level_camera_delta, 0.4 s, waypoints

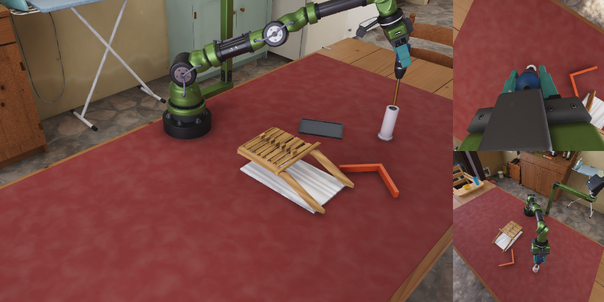R 539 490 1176, 48 88 -6, -8 -2 -100, 40. Camera 771, 0 58 82, 100 -1 0

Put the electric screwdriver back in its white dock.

R501511499500500500460
